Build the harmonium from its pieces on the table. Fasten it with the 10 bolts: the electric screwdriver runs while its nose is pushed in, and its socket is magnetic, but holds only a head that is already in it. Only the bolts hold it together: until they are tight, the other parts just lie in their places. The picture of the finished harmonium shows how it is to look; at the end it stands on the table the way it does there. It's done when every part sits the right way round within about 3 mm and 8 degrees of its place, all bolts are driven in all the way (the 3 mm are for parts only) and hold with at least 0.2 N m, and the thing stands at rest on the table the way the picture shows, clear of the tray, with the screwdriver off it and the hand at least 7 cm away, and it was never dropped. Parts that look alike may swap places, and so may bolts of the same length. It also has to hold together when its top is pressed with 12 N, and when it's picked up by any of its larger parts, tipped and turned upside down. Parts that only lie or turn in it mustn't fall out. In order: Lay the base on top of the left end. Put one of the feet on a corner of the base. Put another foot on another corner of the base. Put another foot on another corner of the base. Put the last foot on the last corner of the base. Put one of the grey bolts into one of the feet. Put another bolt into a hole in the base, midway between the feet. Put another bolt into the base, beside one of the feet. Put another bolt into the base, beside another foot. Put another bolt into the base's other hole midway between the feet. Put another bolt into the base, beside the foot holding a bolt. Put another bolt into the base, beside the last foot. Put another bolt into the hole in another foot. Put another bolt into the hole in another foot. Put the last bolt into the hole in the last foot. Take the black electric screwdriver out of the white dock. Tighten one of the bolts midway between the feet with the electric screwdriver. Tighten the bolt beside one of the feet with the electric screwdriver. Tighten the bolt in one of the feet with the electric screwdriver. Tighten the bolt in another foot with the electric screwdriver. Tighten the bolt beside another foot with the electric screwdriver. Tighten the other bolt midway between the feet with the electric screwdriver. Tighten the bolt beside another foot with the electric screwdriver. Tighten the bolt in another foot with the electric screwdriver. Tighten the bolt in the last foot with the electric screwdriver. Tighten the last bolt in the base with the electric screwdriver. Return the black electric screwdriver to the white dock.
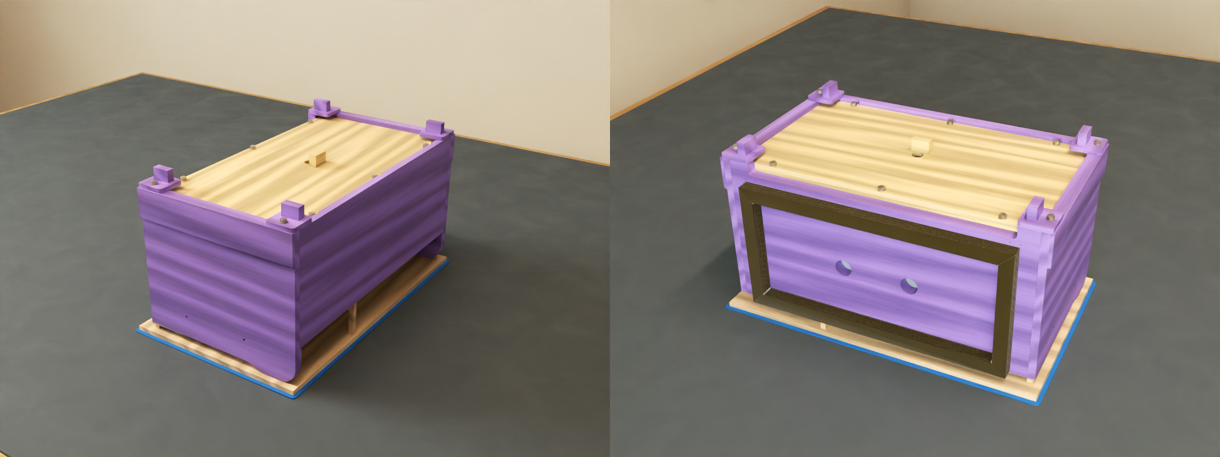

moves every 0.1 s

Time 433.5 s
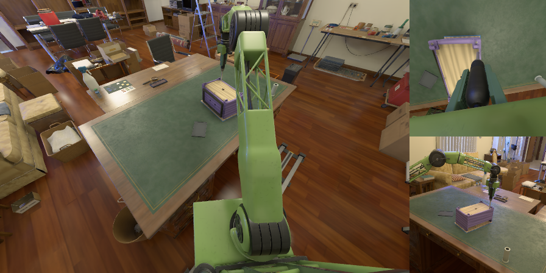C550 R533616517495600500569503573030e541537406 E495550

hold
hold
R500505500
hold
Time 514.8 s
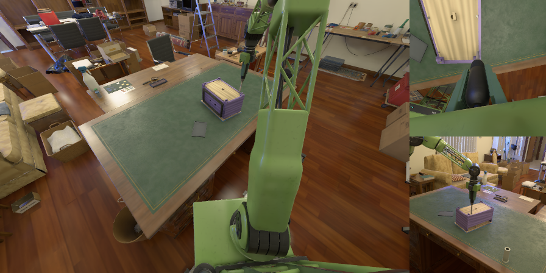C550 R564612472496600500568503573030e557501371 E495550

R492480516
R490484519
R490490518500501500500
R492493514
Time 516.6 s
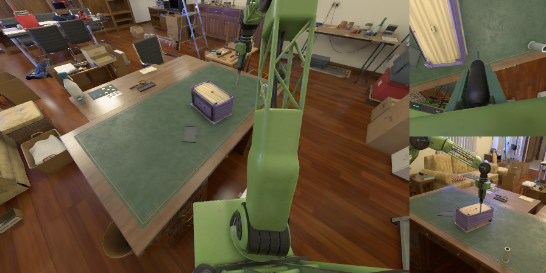C550 R558603482496600500569503572030e550504373 E495550

B541459449
B545459446
B545462448
B542467453
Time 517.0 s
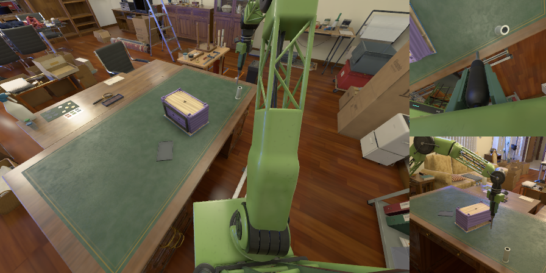C550 R558604482495600500569504572030e550504373 E495550

B535474460
B526482471
B515490483
hold
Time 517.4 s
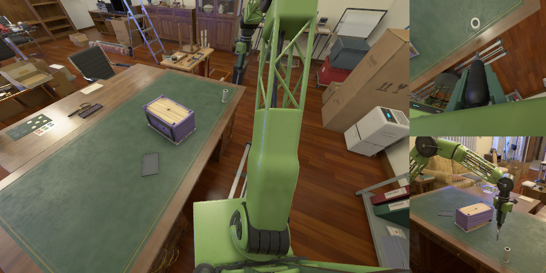C550 R558604482495600500569504572030e554504375 E495550

hold
hold
hold
hold
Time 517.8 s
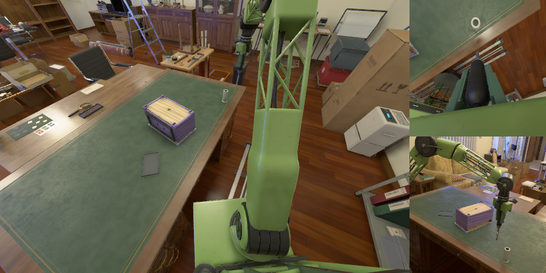C550 R558604482496600500569503572030e554504375 E495550

hold
hold
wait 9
R497503504
R493507509
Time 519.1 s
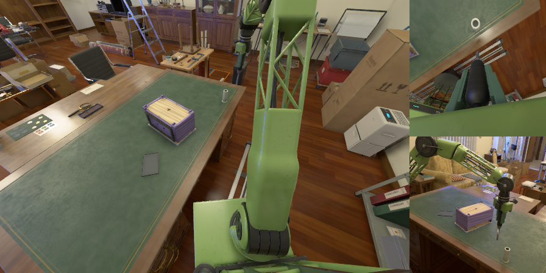C550 R557605483496600500569503572030e554505376 E495550

R486512518500501500500
R480513526
R475513533500501500500
R473513536500501500500
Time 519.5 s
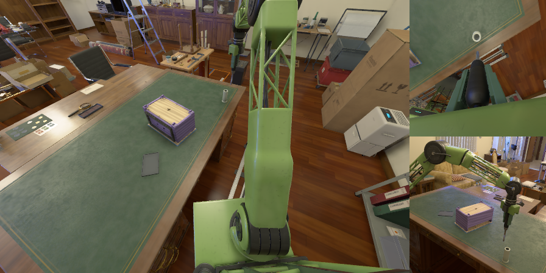C550 R548610495496600499570503571030e550513386 E495550

R478520530500501500500
R485530520500501500500
R493536510
R498537503
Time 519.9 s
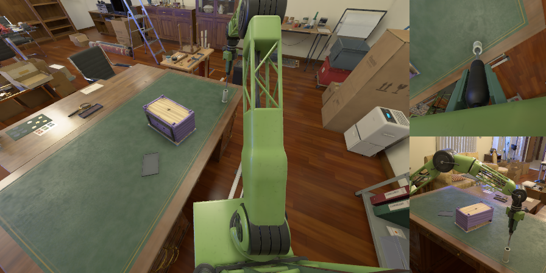C550 R543621502496600499571504570030e546524395 E495550

R500537500
R500536501
R500536500
R500536500
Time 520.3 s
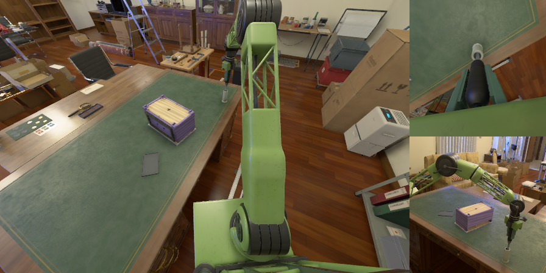C550 R543640503496600499571503570030e546530400 E495550

R500531500
R500524500
R500516499
R500512500
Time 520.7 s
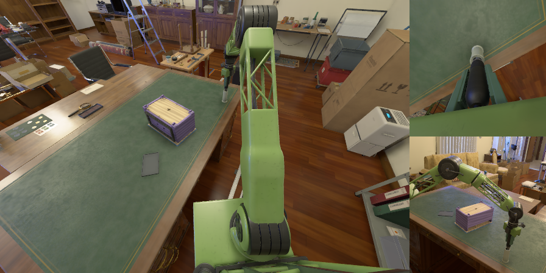C550 R543650503496600499571503570030e546534403 E495550

R500508500
R500507499
R500506499
R500504500
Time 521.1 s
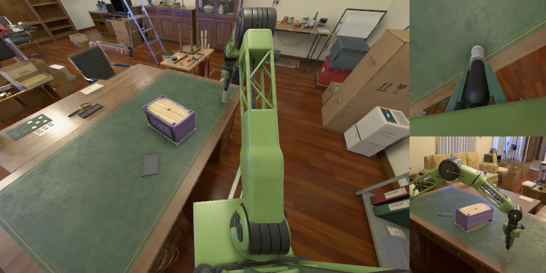C550 R543653502496600499571504570030e546535404 E495550

hold
R500501501
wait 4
R500502501501500500516
hold
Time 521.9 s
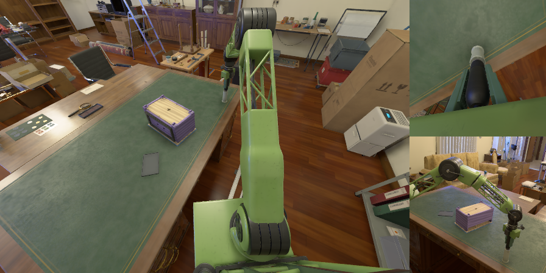C550 R543653502496600499571504570031e546536404 E495550

hold
hold
R500499500
R500494500
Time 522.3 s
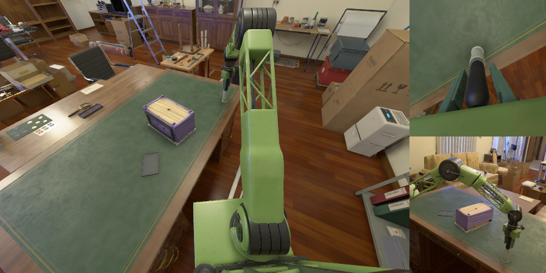C550 R543654503496600500571503570046e546536404 E495550

R500487500
R500474499
R500463500
R500456500
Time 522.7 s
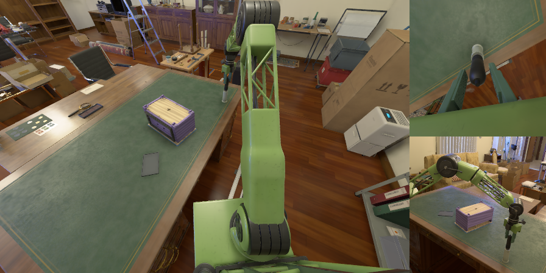C550 R543641503496600500571503570046e546531401 E495550

R500456500
R500460500
R500468500
R500478501
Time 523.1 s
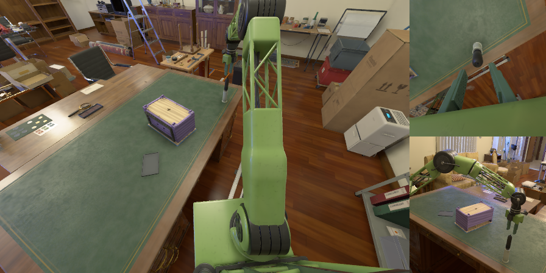C550 R543625503496600500571503570046e546525396 E495550

R500485500
R500490500
R500494500
hold
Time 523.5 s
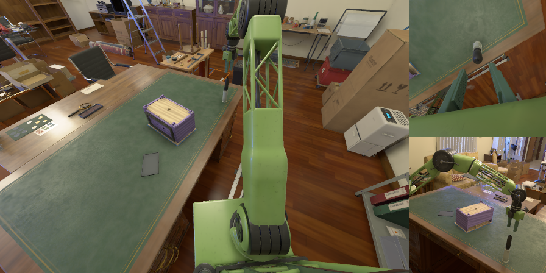C550 R543621503496600500571503570046e546524395 E495550

hold
hold
hold
hold
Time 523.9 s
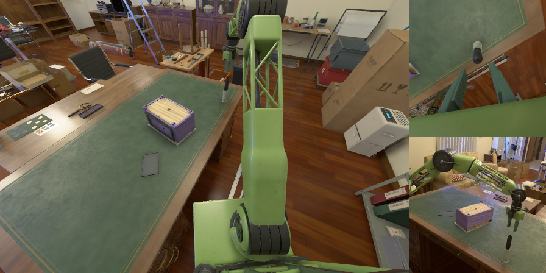C550 R543621503496600500571503570046e546524395 E495550

hold
hold
hold
hold
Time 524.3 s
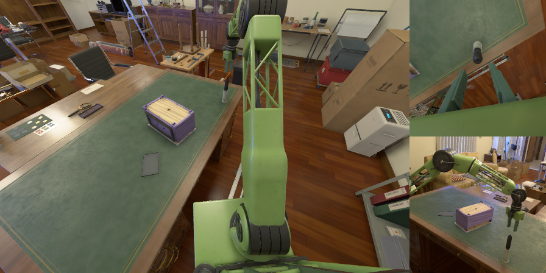C550 R543621503496600500571503570046e546524395 E495550

done
